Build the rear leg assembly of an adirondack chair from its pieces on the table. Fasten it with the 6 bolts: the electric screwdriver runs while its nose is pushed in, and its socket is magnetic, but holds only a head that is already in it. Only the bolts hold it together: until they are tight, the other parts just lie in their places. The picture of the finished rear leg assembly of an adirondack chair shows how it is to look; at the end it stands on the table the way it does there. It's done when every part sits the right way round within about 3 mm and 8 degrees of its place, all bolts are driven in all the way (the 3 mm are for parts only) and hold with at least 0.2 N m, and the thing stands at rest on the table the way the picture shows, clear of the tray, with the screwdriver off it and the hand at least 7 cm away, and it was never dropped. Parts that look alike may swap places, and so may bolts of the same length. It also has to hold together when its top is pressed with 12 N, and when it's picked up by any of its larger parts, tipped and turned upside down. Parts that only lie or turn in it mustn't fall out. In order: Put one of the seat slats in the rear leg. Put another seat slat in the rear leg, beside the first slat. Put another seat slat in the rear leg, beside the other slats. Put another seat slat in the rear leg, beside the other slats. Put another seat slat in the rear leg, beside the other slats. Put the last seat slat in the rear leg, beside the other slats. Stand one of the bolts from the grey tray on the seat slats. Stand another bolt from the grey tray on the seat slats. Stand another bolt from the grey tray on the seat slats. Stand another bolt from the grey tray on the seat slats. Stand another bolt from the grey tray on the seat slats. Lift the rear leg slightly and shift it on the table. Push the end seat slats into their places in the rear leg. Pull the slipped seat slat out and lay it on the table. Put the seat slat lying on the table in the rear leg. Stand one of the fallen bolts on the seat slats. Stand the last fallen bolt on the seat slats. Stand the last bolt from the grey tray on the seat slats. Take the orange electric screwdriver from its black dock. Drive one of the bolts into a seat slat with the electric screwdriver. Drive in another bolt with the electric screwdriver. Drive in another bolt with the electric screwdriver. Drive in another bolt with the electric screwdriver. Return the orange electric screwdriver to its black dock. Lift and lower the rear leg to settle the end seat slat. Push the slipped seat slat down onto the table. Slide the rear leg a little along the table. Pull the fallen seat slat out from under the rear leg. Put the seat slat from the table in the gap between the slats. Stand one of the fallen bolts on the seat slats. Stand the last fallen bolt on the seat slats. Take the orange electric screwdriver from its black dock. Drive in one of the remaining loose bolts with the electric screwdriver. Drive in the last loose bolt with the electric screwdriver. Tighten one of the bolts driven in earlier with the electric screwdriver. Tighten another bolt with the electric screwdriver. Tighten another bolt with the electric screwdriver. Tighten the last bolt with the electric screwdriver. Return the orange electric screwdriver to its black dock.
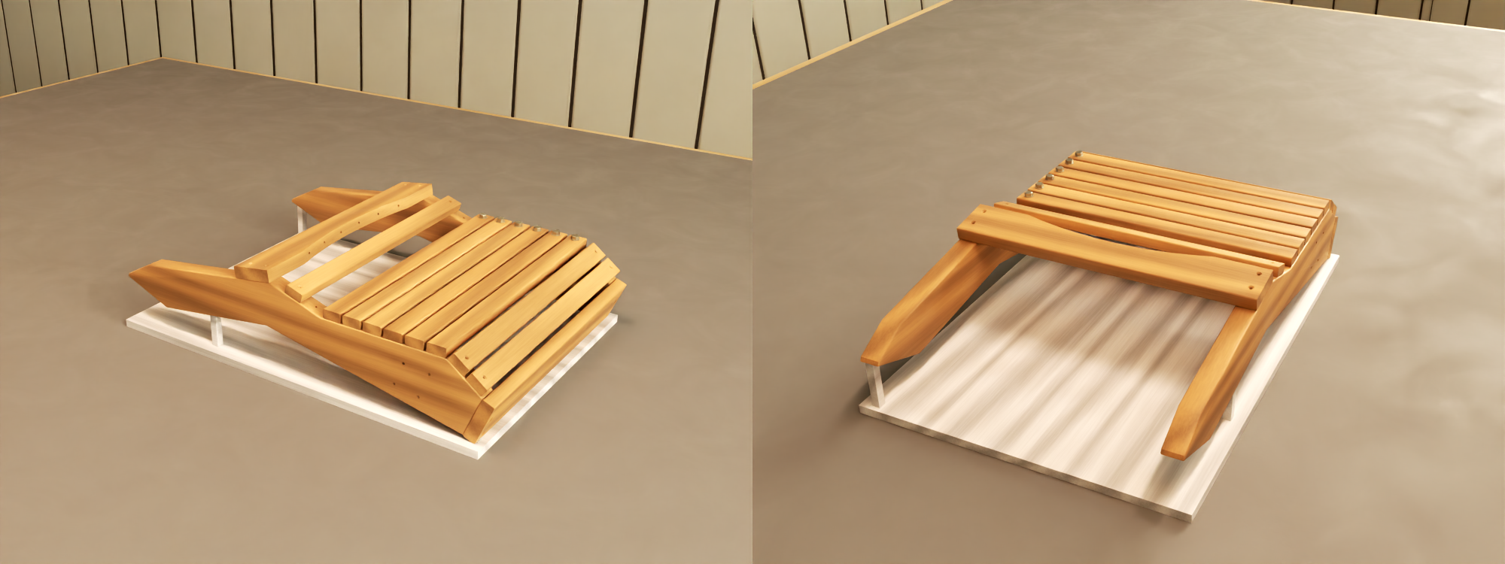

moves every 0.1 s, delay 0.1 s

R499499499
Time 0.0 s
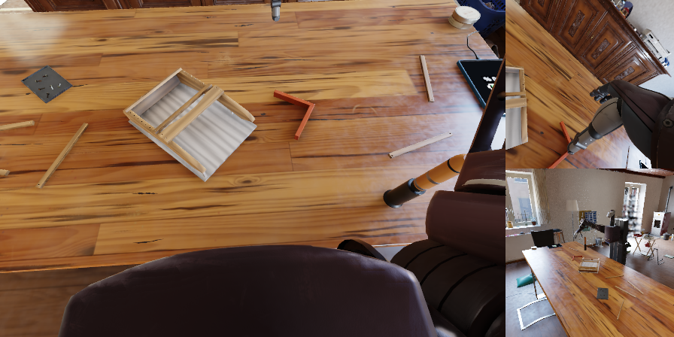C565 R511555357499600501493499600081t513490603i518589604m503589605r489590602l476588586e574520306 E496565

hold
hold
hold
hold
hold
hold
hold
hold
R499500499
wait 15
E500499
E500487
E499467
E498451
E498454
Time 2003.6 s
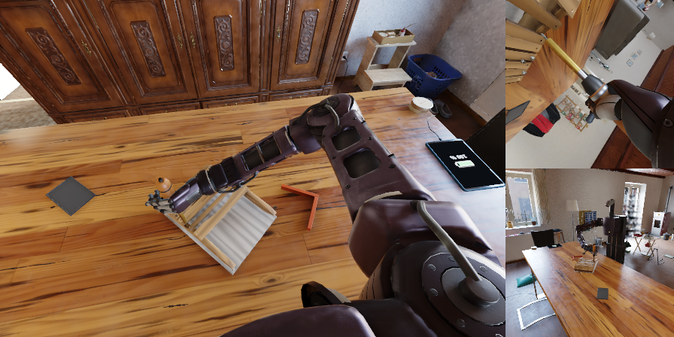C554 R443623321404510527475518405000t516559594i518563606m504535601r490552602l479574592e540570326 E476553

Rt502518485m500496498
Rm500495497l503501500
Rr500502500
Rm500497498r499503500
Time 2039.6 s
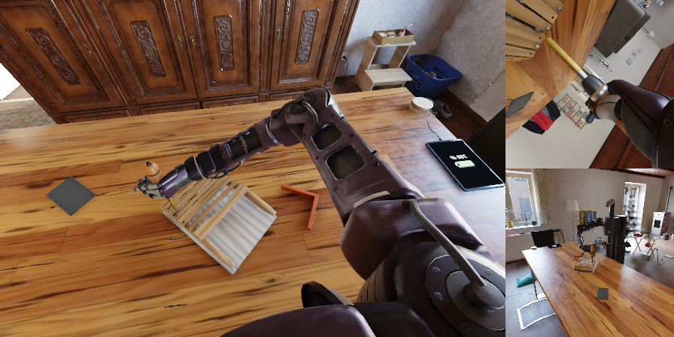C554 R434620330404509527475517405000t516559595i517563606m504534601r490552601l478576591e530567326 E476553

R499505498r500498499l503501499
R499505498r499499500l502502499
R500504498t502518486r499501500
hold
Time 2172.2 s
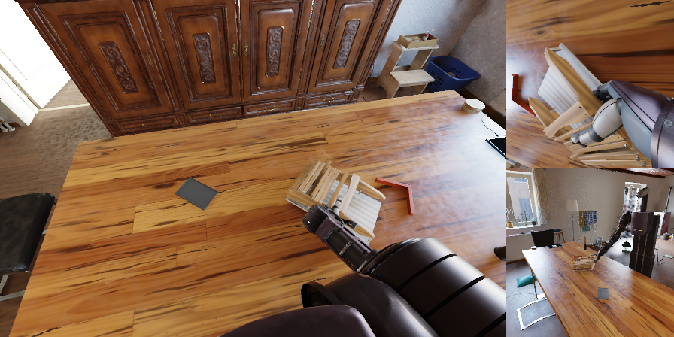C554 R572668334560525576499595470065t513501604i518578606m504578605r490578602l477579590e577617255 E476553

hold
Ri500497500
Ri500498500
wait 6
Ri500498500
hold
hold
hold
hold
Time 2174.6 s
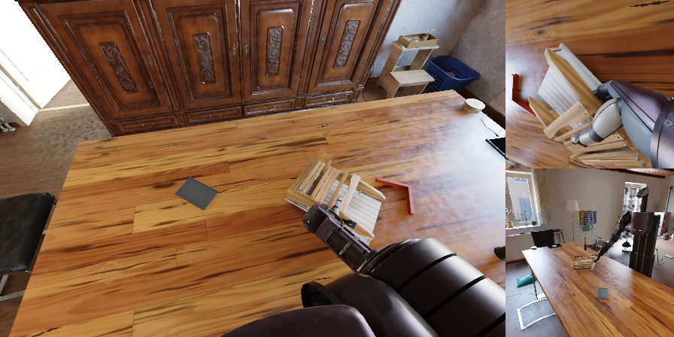C554 R572668334560525576499595470065t513501604i518578605m504578605r490578602l477579590e577617255 E476553

hold
hold
hold
R499498500
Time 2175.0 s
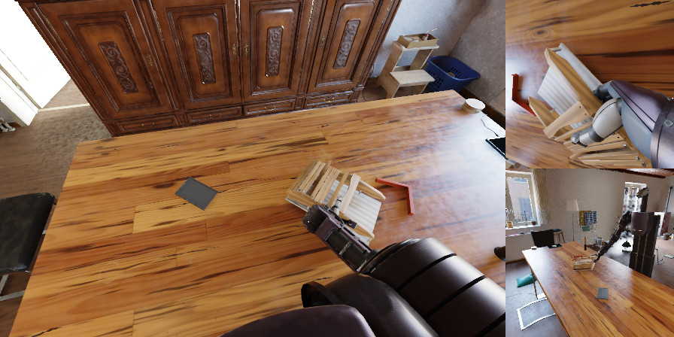C554 R572668334560525576499595470065t513501604i518578606m504578605r490578602l477579590e577617255 E476553

R499497501
R500496501
R500496501
R500496501i500497500
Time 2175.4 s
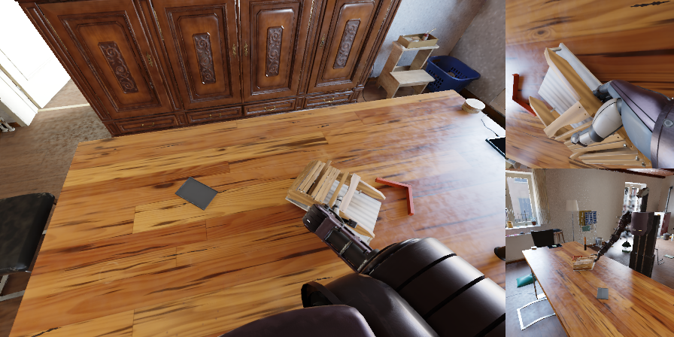C554 R572667334560525576499595470065t513501604i518578606m504578605r490578602l477579590e577617256 E476553

R500497501
R500496501
R500496501
R500496501
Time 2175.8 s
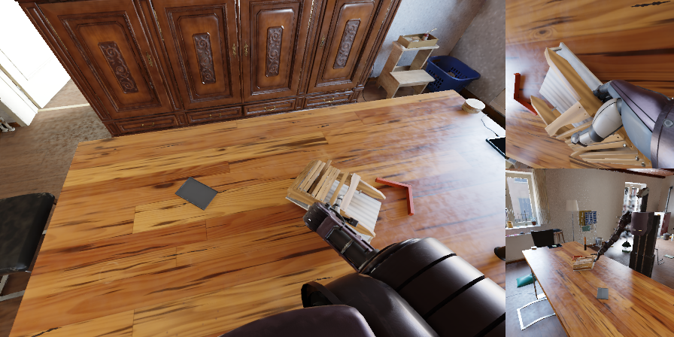C554 R573666335560525576499595470065t513501604i518578605m504578605r490578602l477579590e578617256 E476553

R500496500i500497500
R500496500
R499496500
R499497500
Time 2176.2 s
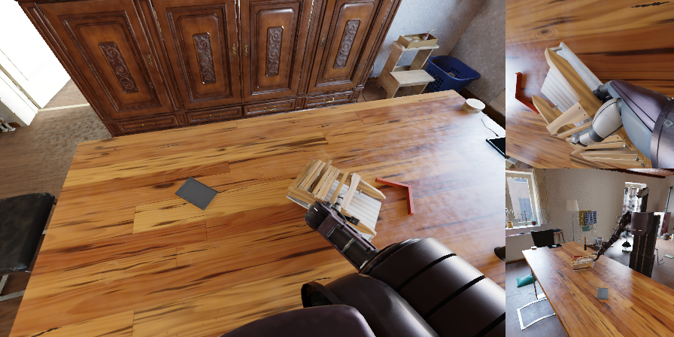C554 R573665335560525576499595470065t513501604i517578605m504578605r490578602l477579590e579616256 E476553

hold
hold
R499499500
hold
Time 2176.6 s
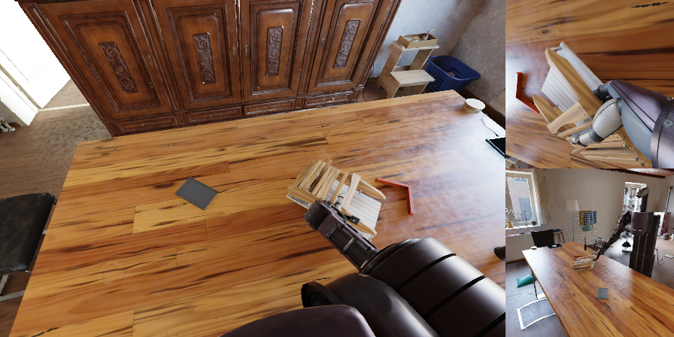C554 R573664335560525576499595470065t513501604i517578605m504578605r490578602l477579590e579616256 E476553

hold
hold
Ri501496501
hold
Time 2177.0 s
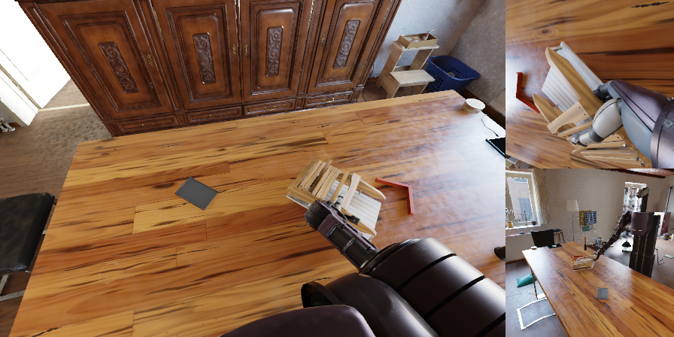C554 R573664335560525576499595470065t513501604i517578605m504578605r490578602l477579590e579616256 E476553

hold
hold
hold
hold
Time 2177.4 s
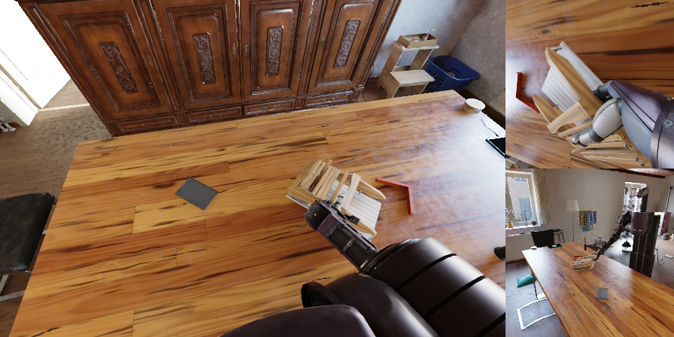C554 R573664335560525576499595470065t513501604i518578605m504578605r490578602l477579590e579616256 E476553

Ri500496500
hold
Ri500497500
hold
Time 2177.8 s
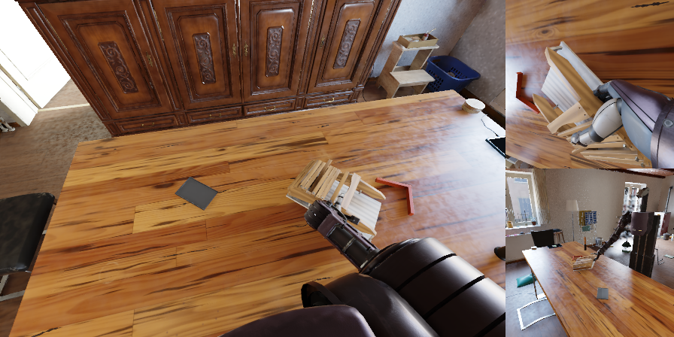C554 R573664335560525576499595470065t513501604i518578605m504578605r490578602l477579590e579616256 E476553

hold
hold
hold
hold
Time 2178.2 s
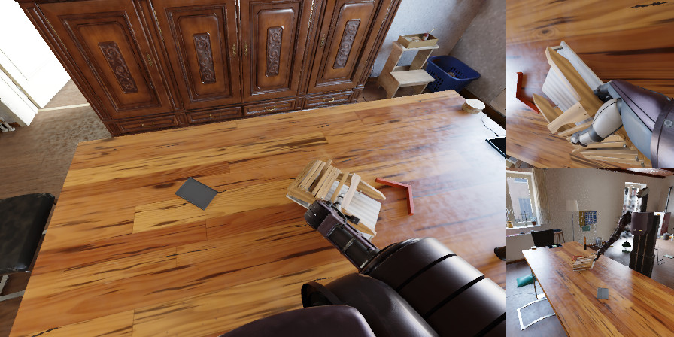C554 R573664335560525576499595470065t513501604i518578605m504578605r490578602l477579590e579616256 E476553

Ri500497500
hold
hold
Ri500497501
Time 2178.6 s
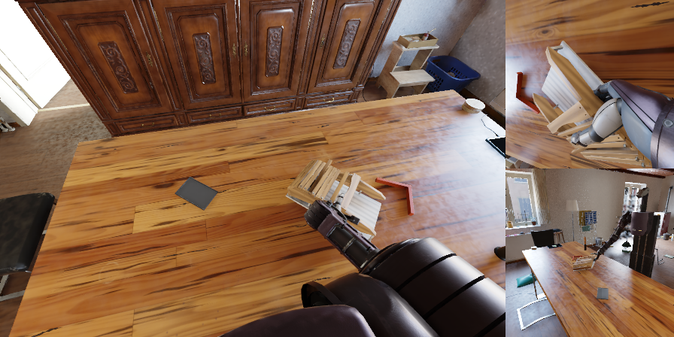C554 R573664335560525576499595470065t513501604i518578605m504578605r490578602l477579590e579616256 E476553

hold
hold
hold
hold
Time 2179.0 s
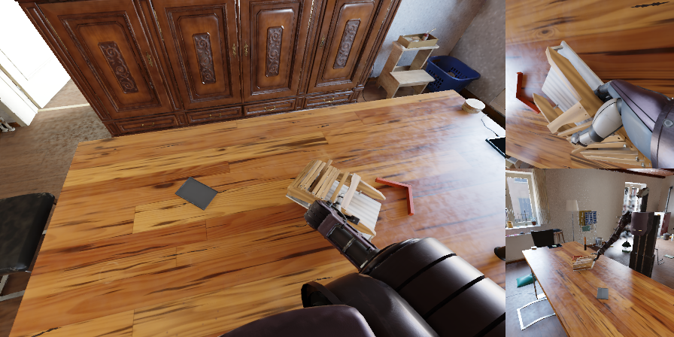C554 R573664335560525576499595470065t513501604i517578605m504578605r490578602l477579590e579616256 E476553

hold
hold
hold
Ri501497500
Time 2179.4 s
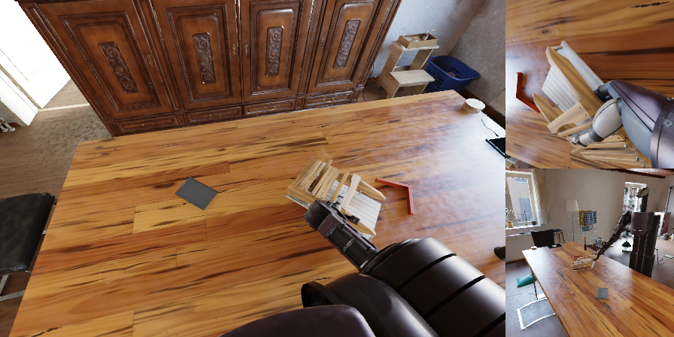C554 R573664335560525576499595470065t513501604i517578606m504578605r490578602l477579590e579616256 E476553

hold
hold
hold
hold
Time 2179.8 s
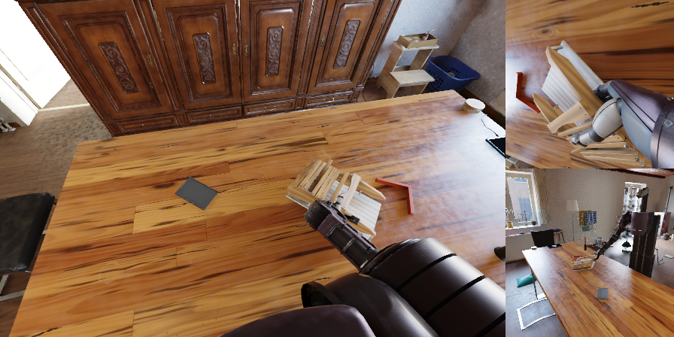C554 R573664335560525576499595470065t513501604i518578605m504578605r490578602l477579590e579616256 E476553

hold
hold
hold
Ri500497500
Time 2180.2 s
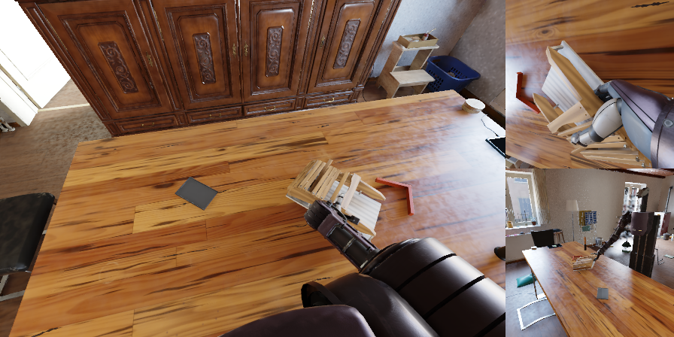C554 R573664335560525576499595470065t513501604i518578605m504578605r490578602l477579590e579616256 E476553

hold
hold
hold
hold
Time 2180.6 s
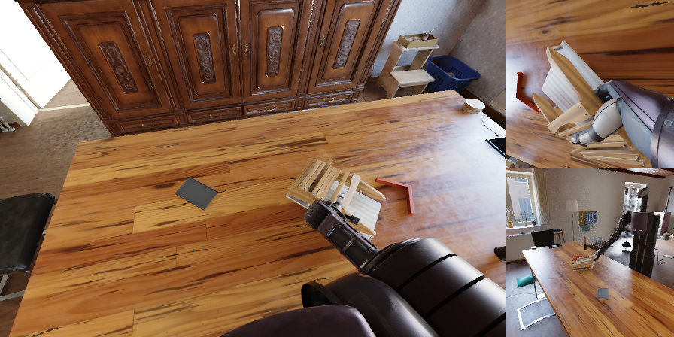C554 R573664335560525576499595470065t513501604i518578605m504578605r490578602l477579590e579616256 E476553

Ri500496501
hold
Ri500497501
hold
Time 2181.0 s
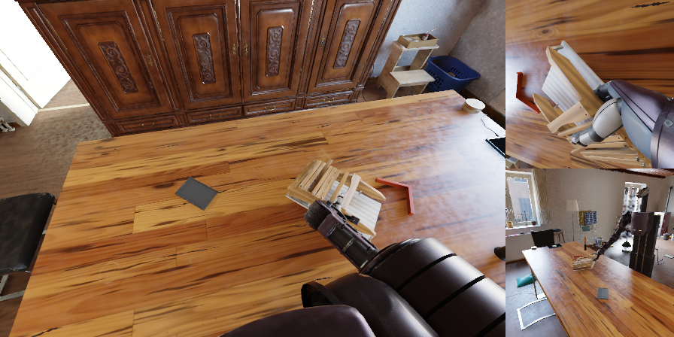C554 R573664335560525576499595470065t513501604i518578605m504578605r490578602l477579590e579616256 E476553

hold
hold
hold
hold
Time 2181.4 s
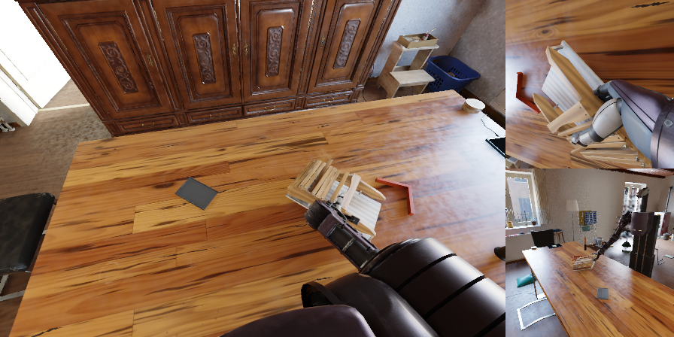C554 R573664335560525576499595470065t513501604i518578606m504578605r490578602l477579590e579616256 E476553

Ri500497500
hold
hold
hold
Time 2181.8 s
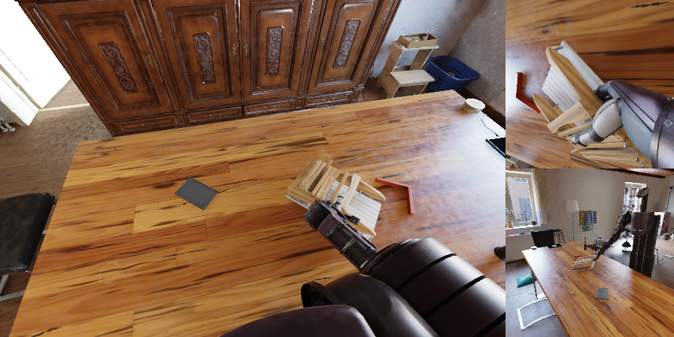C554 R573664335560525576499595470065t513501604i517578605m504578605r490578602l477579590e579616256 E476553

hold
hold
hold
hold
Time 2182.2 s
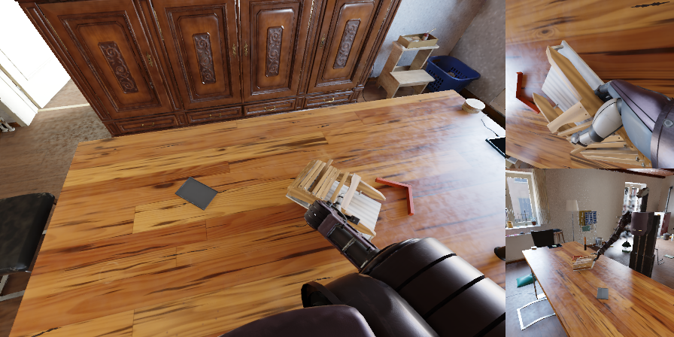C554 R573664335560525576499595470065t513501604i517578605m504578605r490578602l477579590e579616256 E476553

hold
hold
hold
Ri501497500
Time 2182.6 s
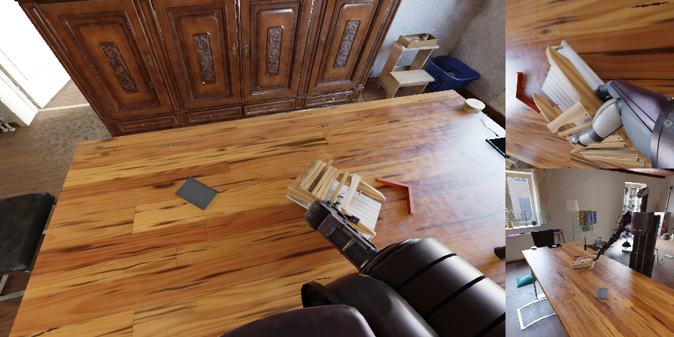C554 R573664335560525576499595470065t513501604i517578605m504578605r490578602l477579590e579616256 E476553

hold
R499499499
R499500498
R498500497
